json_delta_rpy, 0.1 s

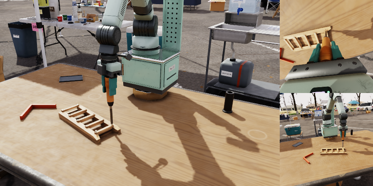R 450 60 194, 5 -1 -100, 27 96 1, 34. Camera 1232 675 616, -78 -47 -40, -52 86 0

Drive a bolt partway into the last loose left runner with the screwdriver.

{"arm": {"position": {"x": -0.4, "y": 0.2, "z": -0.5}, "grip": 0.00}}
